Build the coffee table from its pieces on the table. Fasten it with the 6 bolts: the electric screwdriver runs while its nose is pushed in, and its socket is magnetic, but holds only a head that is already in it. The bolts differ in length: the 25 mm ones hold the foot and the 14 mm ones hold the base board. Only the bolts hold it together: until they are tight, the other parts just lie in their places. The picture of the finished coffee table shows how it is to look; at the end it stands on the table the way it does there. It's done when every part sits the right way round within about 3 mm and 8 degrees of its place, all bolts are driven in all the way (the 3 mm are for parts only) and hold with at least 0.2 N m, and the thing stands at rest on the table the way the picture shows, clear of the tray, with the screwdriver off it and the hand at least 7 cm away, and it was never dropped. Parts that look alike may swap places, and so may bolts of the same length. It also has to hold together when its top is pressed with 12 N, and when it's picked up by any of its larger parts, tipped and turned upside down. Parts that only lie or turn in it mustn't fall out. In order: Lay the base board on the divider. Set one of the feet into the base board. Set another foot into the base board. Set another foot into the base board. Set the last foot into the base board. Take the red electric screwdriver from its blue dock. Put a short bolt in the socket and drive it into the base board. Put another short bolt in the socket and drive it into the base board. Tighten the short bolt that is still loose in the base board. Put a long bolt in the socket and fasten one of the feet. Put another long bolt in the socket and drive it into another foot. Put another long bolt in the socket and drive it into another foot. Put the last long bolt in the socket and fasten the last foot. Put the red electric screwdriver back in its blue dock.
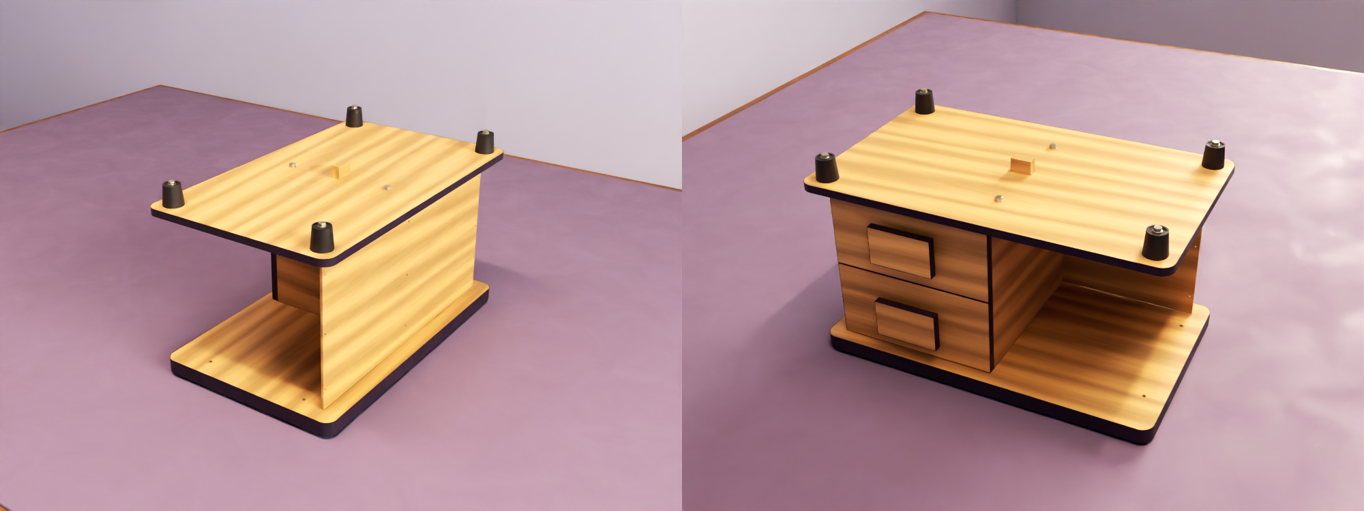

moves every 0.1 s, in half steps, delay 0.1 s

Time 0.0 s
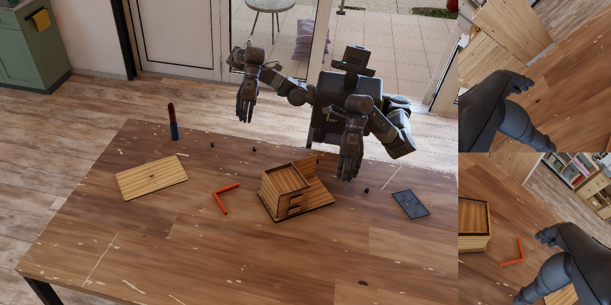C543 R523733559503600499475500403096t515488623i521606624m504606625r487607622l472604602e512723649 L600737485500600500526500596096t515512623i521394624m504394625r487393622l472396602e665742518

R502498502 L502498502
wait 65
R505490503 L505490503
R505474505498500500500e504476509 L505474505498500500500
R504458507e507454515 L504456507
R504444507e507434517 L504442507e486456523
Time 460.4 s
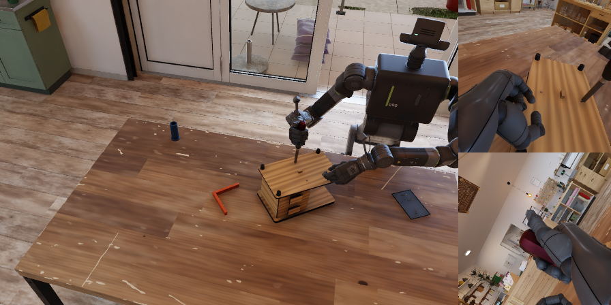C543 R580739528556470423418491444000t567596578i521534582m505528568r489527564l473539572e605799635 L599776515447567552571501571006t517468606i518438608m506456574r490459565l479461559e721749514

hold
Rl500500497
hold
hold
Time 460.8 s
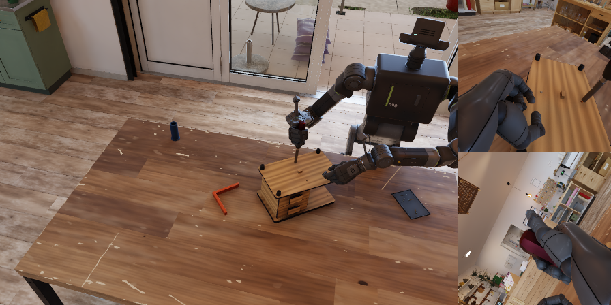C543 R580739528556469423418491444000t567596578i521534582m505528568r489527564l473539572e605798635 L600776515447567552571501571006t517468606i518438608m506456574r490459565l479461559e721749513

hold
hold
hold
Rm500502493
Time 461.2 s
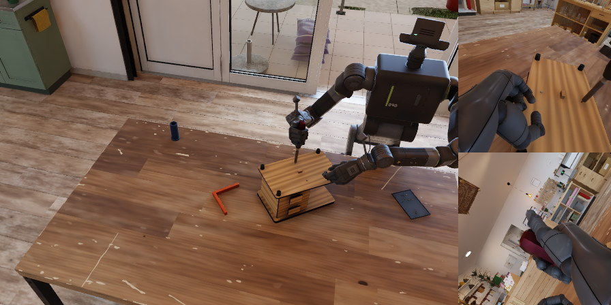C543 R580739528556469423418491444000t567596578i521534582m505528568r489527564l473539572e605798635 L600776515447567552571501571006t517468606i518438608m506456574r490459565l479461559e721749513

hold
hold
hold
hold
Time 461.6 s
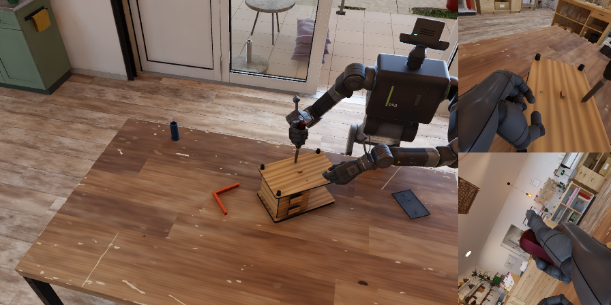C543 R580739528556469423418491444000t567596578i521534582m505528568r489527564l473539572e605798635 L600776515447567552571501571006t517468606i518438608m506456574r490459565l479461559e721749513

hold
hold
hold
hold
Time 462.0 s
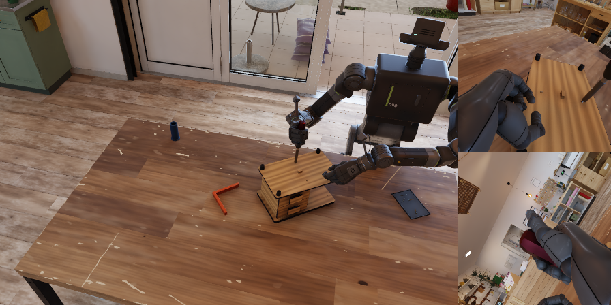C543 R580738528556469423418491444000t567596578i521534582m505528568r489527564l473539572e605798635 L600776515447567552571501571006t517468606i518438608m506456574r490459565l479461559e721749513

hold
hold
hold
hold
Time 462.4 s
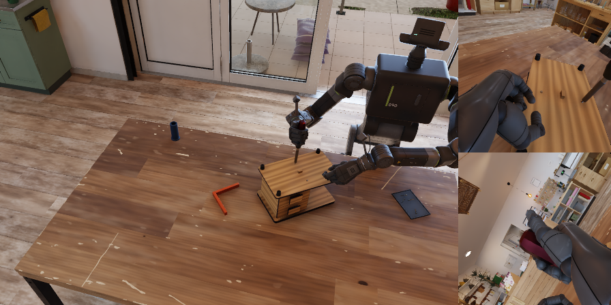C543 R580738528556469423418491444000t567596578i521534582m505528568r489527564l473539572e605798635 L600776515447567552571501571006t517468606i518438608m506456574r490459565l479461559e721749514

hold
hold
hold
hold
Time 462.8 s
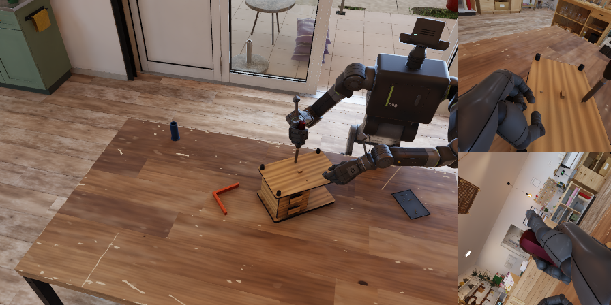C543 R580738528556469423418491444000t567596578i521534582m505528568r489527564l473539572e605798635 L600776515447567552571501571006t517468606i518438608m506456574r490459565l479461559e721749514

hold
hold
hold
hold
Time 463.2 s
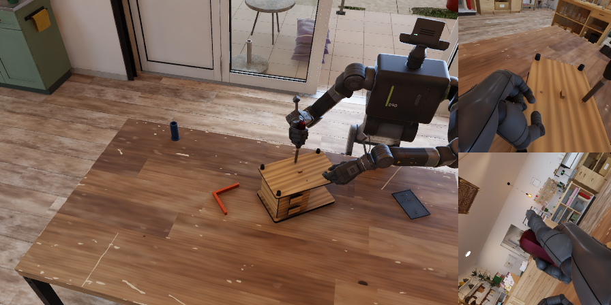C543 R580739528556470423418491444000t567596578i521534582m505528568r489527564l473539572e605798635 L600776515447567552571501571006t517468606i518438608m506456574r490459565l479461559e721749514

hold
hold
hold
hold
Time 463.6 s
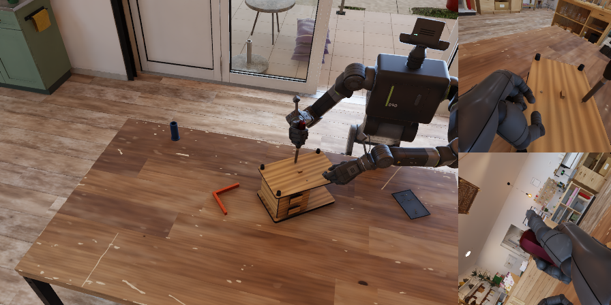C543 R580739528556470423418491444000t567596578i521534582m505528568r489527564l473539572e605798635 L600776515447567552571501571006t517468606i518438608m506456574r490459565l479461559e721749514

hold
hold
hold
hold
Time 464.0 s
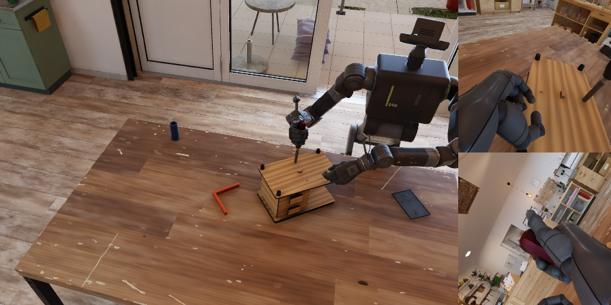C543 R580739528556470423418491444000t567596578i521534582m505528568r489527564l473539572e605798635 L600776515447567552571501571006t517468606i518438608m506456574r490459565l479461559e721749514

hold
hold
hold
R501498504
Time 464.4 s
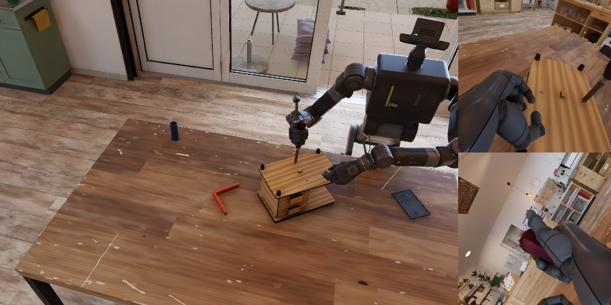C543 R580739528556469423418491444000t567596578i521534582m505528568r489527564l473539572e605798635 L600776515447567552571501571006t517468606i518438608m506456574r490459565l479461559e721749514

R501502504
R503504504
R503504504
R502496502502500500500
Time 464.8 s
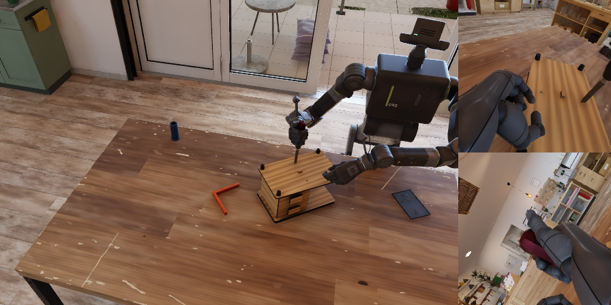C543 R580739528556469423418490444000t567596578i521534582m505528568r489527564l473539572e606799635 L600776515447567552571501571006t517468606i518438608m506456574r490459565l479461559e721749514

hold
hold
hold
hold
